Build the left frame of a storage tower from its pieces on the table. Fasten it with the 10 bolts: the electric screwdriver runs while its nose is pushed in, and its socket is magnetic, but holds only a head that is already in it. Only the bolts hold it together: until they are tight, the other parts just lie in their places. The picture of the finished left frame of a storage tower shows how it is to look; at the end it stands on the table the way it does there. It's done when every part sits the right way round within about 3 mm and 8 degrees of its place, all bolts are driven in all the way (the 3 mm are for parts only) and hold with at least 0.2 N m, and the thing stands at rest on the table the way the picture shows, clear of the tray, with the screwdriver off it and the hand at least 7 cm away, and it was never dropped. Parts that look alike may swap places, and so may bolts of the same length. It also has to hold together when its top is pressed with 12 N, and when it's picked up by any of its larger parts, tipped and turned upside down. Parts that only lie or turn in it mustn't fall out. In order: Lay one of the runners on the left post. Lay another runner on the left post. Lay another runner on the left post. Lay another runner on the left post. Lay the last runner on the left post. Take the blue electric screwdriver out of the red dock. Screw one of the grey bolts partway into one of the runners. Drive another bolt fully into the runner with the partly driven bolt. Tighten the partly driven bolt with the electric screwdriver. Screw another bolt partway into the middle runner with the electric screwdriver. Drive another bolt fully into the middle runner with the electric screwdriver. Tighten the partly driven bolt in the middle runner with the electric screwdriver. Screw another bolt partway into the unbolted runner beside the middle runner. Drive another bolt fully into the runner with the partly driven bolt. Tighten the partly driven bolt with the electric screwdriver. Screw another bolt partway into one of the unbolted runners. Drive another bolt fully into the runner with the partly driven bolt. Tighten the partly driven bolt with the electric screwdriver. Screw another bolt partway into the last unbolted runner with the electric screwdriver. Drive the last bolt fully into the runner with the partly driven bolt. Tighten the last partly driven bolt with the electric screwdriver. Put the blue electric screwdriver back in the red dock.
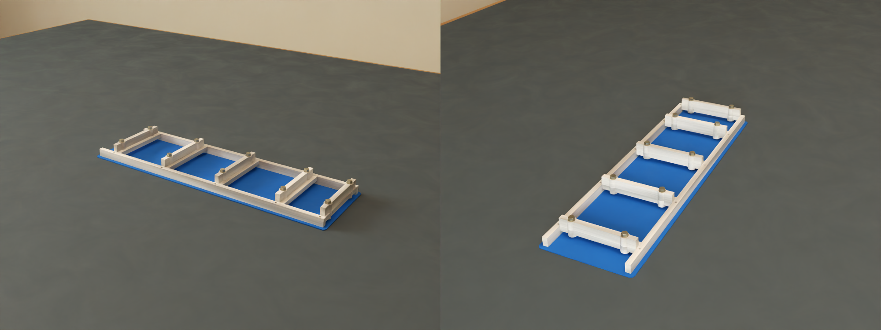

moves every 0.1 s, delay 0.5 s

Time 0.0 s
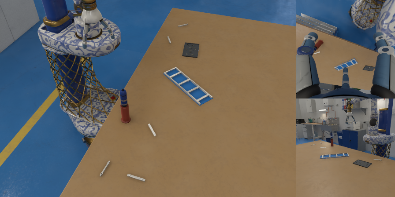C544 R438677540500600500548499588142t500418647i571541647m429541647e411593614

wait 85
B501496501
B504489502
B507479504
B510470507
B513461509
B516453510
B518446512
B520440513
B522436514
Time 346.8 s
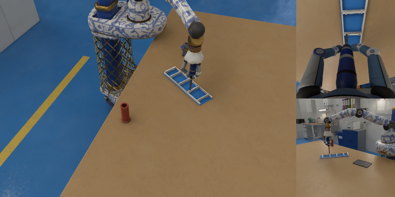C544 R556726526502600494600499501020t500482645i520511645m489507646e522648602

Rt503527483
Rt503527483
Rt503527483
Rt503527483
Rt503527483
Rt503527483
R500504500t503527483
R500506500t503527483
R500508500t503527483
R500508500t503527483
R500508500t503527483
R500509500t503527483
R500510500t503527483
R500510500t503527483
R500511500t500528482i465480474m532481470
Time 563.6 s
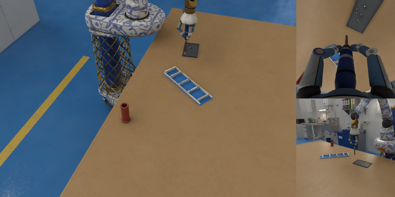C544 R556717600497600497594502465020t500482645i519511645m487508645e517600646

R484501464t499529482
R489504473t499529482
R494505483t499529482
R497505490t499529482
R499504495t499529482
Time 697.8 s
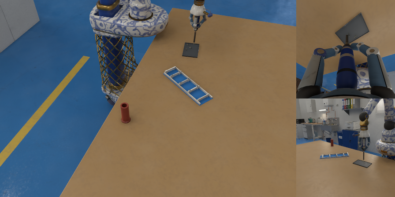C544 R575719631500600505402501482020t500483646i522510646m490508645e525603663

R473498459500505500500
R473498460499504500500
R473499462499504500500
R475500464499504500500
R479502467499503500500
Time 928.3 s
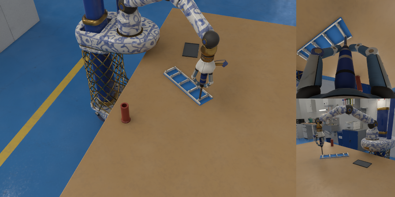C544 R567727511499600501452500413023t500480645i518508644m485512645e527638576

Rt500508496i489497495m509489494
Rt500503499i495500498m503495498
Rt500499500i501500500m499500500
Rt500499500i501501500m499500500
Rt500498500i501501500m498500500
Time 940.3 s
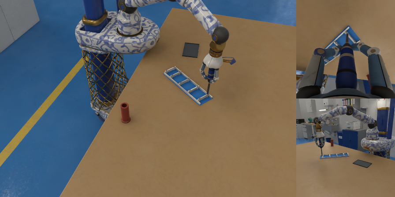C544 R577725520496600505437501422019t500483646i522512646m490505646e533641580

hold
hold
hold
hold
R500500500t501529483
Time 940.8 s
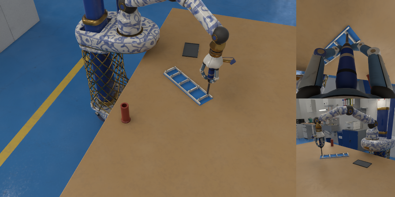C544 R577725520496600505437501422019t500483646i522512646m490505646e532641579

R500503500t501529482
R500505500t501529482
R499508500t501529482
R500508500t501529482
R500507500t501529482
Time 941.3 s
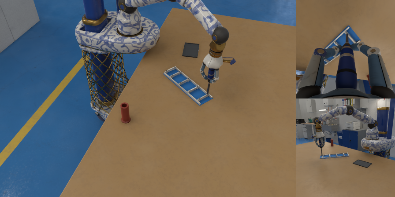C544 R577726520496600505437501422019t500483646i522512646m490505646e533641579

R500507500t501529482m529481472
R500508500t501529482
R500509500t501529482
R500510500t501529482m529481473
Rt500530481i464481475m533482470
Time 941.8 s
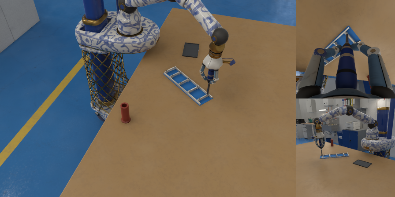C544 R576727520496600505437501422019t500483646i522511646m490505646e533642579

hold
R500510500
hold
R499510500m533482469
hold
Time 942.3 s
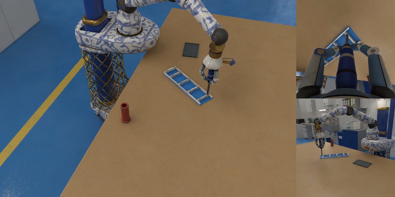C544 R576727520496600505437501422019t500483646i522511646m490505646e533642579

R499510499
R500510499
hold
R500511500
hold
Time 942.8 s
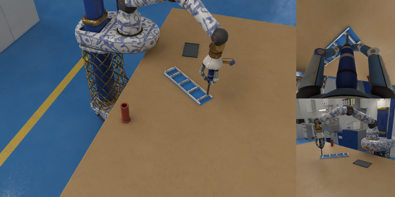C544 R577727520496600505437502422019t500483646i521513646m490505646e533642579

hold
hold
hold
hold
hold
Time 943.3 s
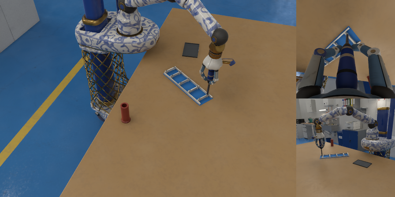C544 R577728520496600505437502422019t500483646i521513646m490505646e533642579

Ri464480474
R501511499m530479470
hold
hold
hold
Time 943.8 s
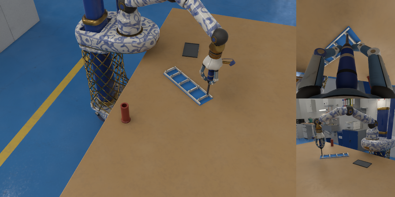C544 R576728520496600505437502422019t500483646i522512646m491506646e533642579

hold
hold
hold
hold
hold
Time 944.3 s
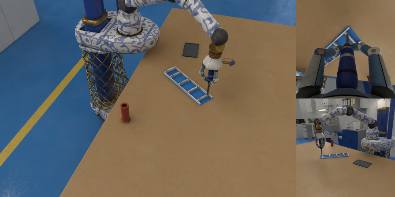C544 R576728520496600505437501422019t500484646i523512645m492506645e533642579

hold
hold
hold
hold
hold
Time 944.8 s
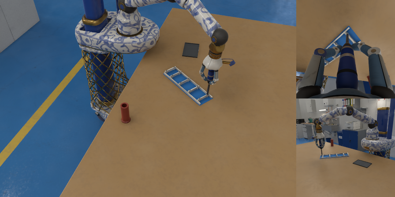C544 R576728520496600505437501422019t500484646i523512645m492506645e533642579

hold
hold
hold
R500511499t500517491i478488489m519488486
Rt500502499i497499499m502499499
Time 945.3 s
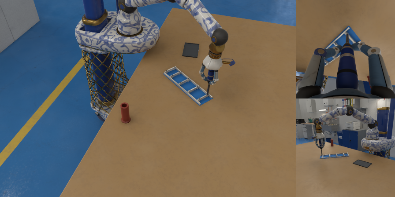C544 R576728520496600505437502422019t500484646i523512645m492506645e533642579

Rt500499500i501500500m499500500
Rt500499500i501500500m500501500
Rt500499499i501501500m500501499
Rt500499499i502501500m499501499
Rt500492500i507504501m490506500
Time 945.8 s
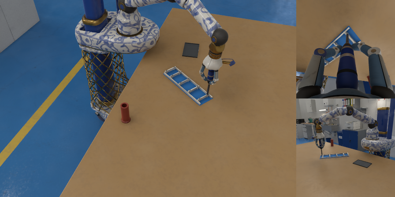C544 R576728520496600505437502422019t500483646i523512646m491506645e533642579

Rt500491500i505504500m486508500
Rt500493501i503502501m489506501
Rt500498501i499500501
R500510501500500500500i497499500
R502508500499500499500t500501500i496498500
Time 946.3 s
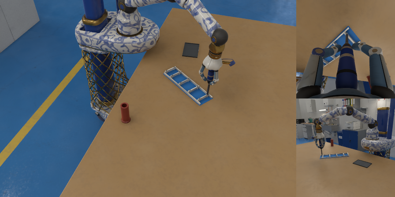C544 R576728519496600505437501422025t500480646i525513646m488507646e533642579

R502507499498500498500t500505500i496498500m504497501
Rt500506500i496497500m504497500
R500507500t500505500i495497500m504497500
Rt500506500i495497500m505497500
Rt500506500i495498500m505497500
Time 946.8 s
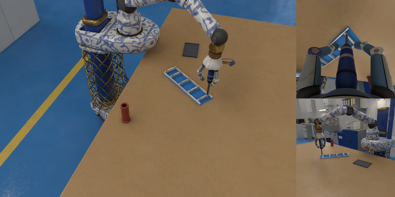C544 R577728519497600504437501422043t500471647i528516647m476514646e533642579

R500507501t500500499i495497500m505497500
Ri495497500m505497500
Ri500500499m505497499
R500505501i500500499m503499500
R500502501t500511496i484491493m513493493
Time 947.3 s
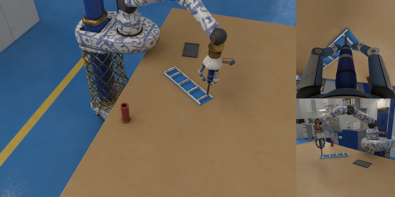C544 R577728519499600501437501422030t500478647i522512647m480511647e532640580

R500501501t500523489i470483482m527485481
R500501501t500530482i462478469m536479467
Rm535480468
R500502501i463478470
Rm534480469
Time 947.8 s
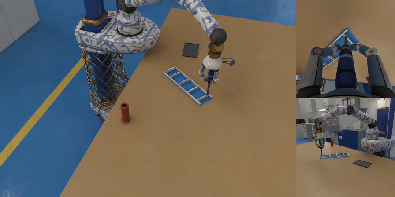C544 R577728519499600502437501422026t500477646i520512647m485508647e532640580

hold
hold
R500502501
R497502500502500497500
R492502498504500493500
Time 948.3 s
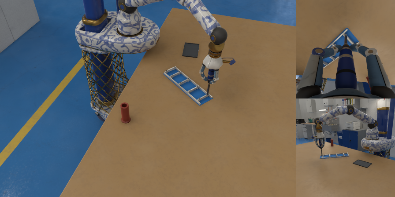C544 R577727519499600502437500422020t500480645i518511646m487507646e532640580

R486502496505500488500
R482504494507500484500
R480504494508500481500
R480505493508500480500
R480505493508500481500
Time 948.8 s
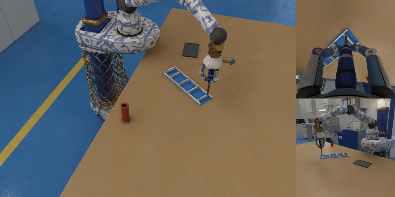C544 R577727519500600502437502422020t500480645i518511646m487507646e532639580

R480505493508500481500i463478469
R485503495506500485500
R492501498
Rm535481469
hold
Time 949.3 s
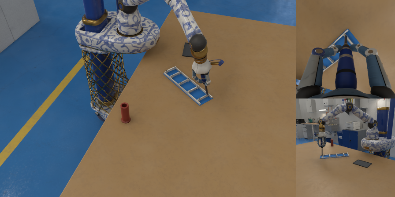C544 R570728516525596510440524424020t500480645i518511647m487507646e517632573

hold
hold
hold
hold
hold
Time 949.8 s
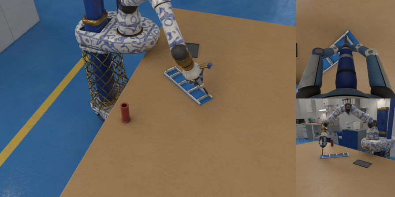C544 R564729514546587518448543426020t500480645i518511646m487507646e506632566

Ri463477469
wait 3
Rm534481470
R500498500
R500495500
R499492500e498493499
R499492500
hold
R500499500
hold
hold
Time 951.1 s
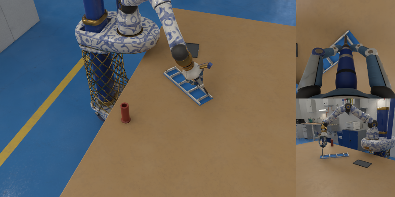C544 R564729514546587518448543427020t500480645i518511646m487507646e506632566

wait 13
Ri463477468
hold
hold
hold
hold
hold
hold
hold
hold
Rm534482471
hold
hold
hold
Rt499528483
R499498500t499528483
R495497499500500501500t499528483
R490494497499500502500t499528483
R482490493499501503500t499528483
R474486490498501505500t499528483
R467483488498501507500t499528483i463476468
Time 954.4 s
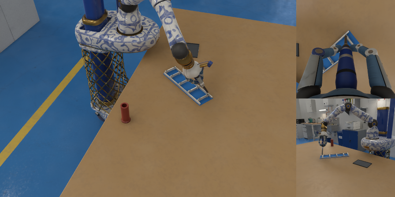C544 R564727514546587518448543427020t500480645i518511646m487508646e506630566

R463482486498501508500t499528483
R462482484498501508500t499528483
R462483484497501508500t499528483
R462482485497501509500t499528483
R462482486497501509500t499528483
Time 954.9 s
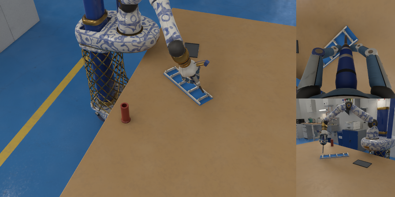C544 R556723512543589516445540426020t500480645i518511646m487508646e504627567

R462483487497501508500t499528483
R462484487498501508500t499528483
R462484486498501508500t499528483
R462484485497501508500t499528483
R461483486497501508500t499528483
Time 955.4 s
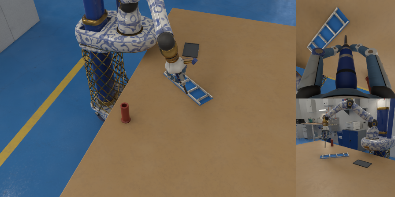C544 R536715505530595512439528426020t500480645i518510646m487508646e500623569

R462483487497501508500t499528483
R462484486497502509500t499528483
R462485486497502508500t499528483
R461489486497501507500t499528483i463477467
R460492485498500506500t499528483
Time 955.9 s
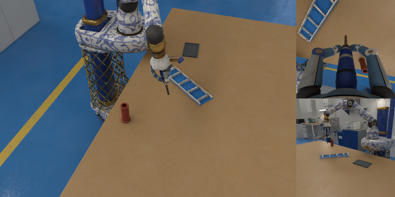C544 R516707498516598507434516426020t500480645i518510646m487508646e496620570

R458496483499500504500t499528483
R457498482499501502500t499528483
R459501484t499528483
R465501487499500501500t499528483m534482472
R476501492t499528483
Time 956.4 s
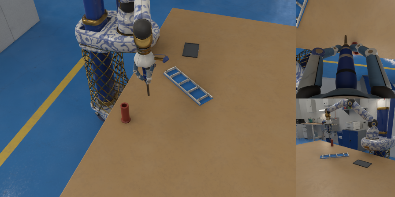C544 R495700491503600502431503428020t500480645i518510646m487508646e492620569

R485500496t499528483
R493500498t499528483
Rt499528483
Rt499528483
Rt499528483
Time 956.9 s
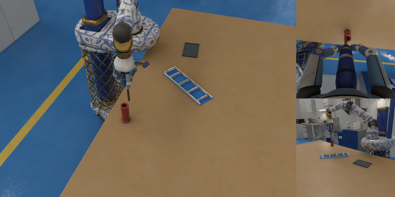C544 R474699483499600501431500428020t500480645i518510646m487508646e484625562

Rt499528483
Rt499528483
Rt499528483
Rt499528483
Rt499528483
Rt499528483
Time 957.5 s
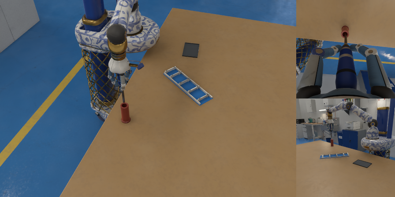C544 R470700482499600500431499428020t500480645i518511646m487508646e482626561

Rt499528483
Rt499528483i462477467m533482472
Rt499528483
Rt499528483
Rt499528483
Rt499528483
Rt499528483
Rt499528483
R500501501t499528483
R500504501t499528483
R500509501t499528483
R500514501t499528483
R500520501t499528483
R500524501t499528483
R500527501t499528483
R500528501t499528483
R500529501t499528483
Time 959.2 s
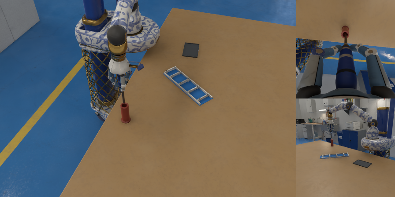C544 R470701482499600500431499428020t500480645i518511646m487508646e483627561

R500528500t499528483
R499524500t499528483
R500519500t499528483
R500513501t499528483
R500508501t499528483
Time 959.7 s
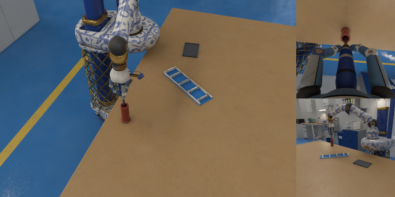C544 R470713482499600501431499428020t500480645i518511646m487508646e483630559

Rt499528483
Rt499528483m533482473
Rt499528483
Rt499528483i462477466
Rt499528483
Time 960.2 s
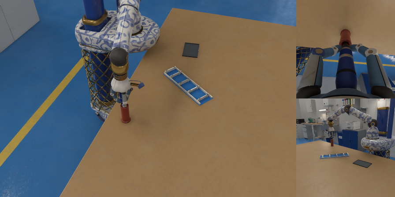C544 R470727482499600501431499428020t500480645i518511646m487508646e484634556

R500500500t499528483
Rt499528483
R501500501t499528483
R501500501t499528483
R500501501t499528483
R500501500t499528483
R500501500t499528483
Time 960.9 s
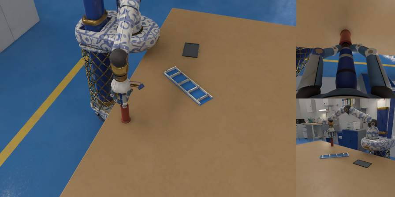C544 R470728483499600500431499428020t500480645i518511646m487507646e484634556

Rt499528483i463476466
Rt499528483
R500499500t499528483
R500500500t499528483
Rt499528483
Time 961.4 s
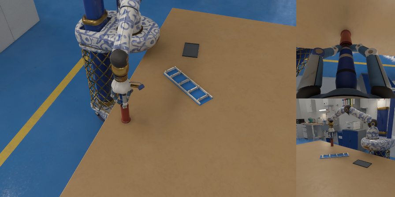C544 R470729483499600501431499428020t500480645i518511646m487507646e484634556

R500500500t499528483
R500500500t499528483
R500501500t499528483
Rt499528483
Rt499528483
R499500500t499528483
R499501500t499528483i462477466
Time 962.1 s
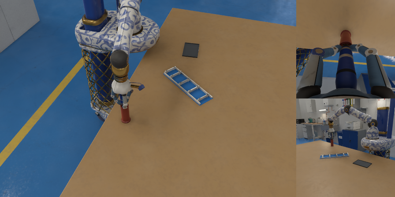C544 R470730483499600501431499428020t500480645i518510646m487507646e484635556

Rt499528483
R500499500t499528483
Rt499528483
Rt499528483
Rt499528483
Rt499528483
Rt499528483
R499499500t499528483
Rt499526485i464478469m530484477
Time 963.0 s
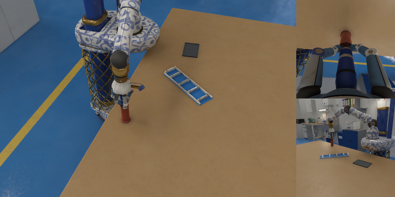C544 R470730483499600500431499428020t500480646i518510646m487507646e484635556

Rt499524487i467479473m528485480
R499500500t499512495i482489490m514492492
Rt500500499i499500500m501500500
Rt500499500i501500500m499501500
Rt500499500i501501500
Rt500499499i501501499m499501499
Rt500498499i502502499m498502499
Rt500495500i504503500m491505500
Rt500495500
Rt500497500i501501500
Rt500499501i501501500m496502500
Rt500495501i506503500m493504500
Rt500492500i508504500m492505500
Rt500494500
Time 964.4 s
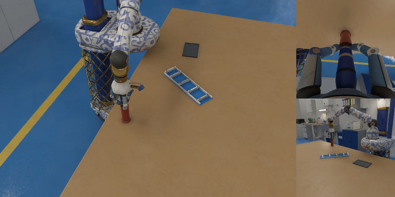C544 R470730483499600500431499428031t500474646i522513646m483510646e484635556

Rt500497500
hold
hold
R500495500t500499500i501501500m499500500
R500486499
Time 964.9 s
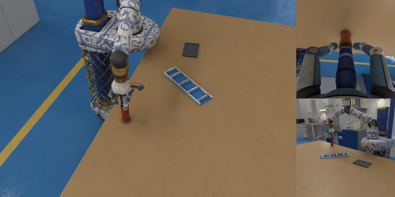C544 R470730483499600500431499428049t500467647i528516647m472516647e484635556

R500472499
R500460501
R500451501
R500448501
R500455500
R500466500
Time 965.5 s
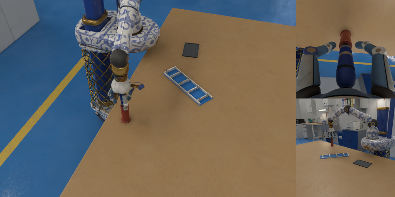C544 R470728482499600500431499428057t500464647i532518646m468518647e484634556

R500479500
hold
hold
hold
hold
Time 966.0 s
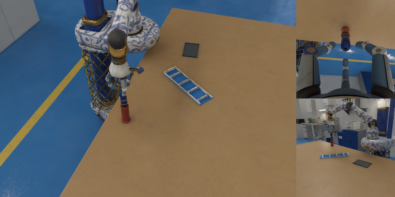C544 R470706483499600500431499428057t500463647i532519646m468518647e483626562

hold
hold
hold
hold
hold
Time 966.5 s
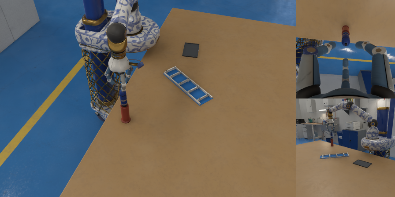C544 R470699483499600500431499428057t500463647i532519646m468518647e483625562

hold
hold
hold
hold
hold
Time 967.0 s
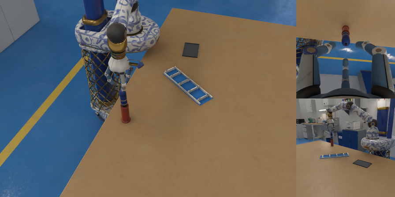C544 R470699483499600500431499428057t500463647i532519646m468518647e483625562

hold
hold
hold
hold
hold
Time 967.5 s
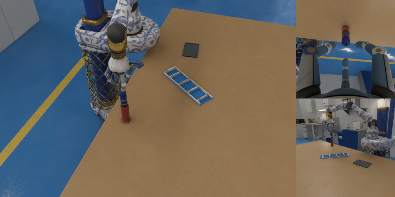C544 R470699483499600500431499428057t500463647i532519646m468518647e483625562

done
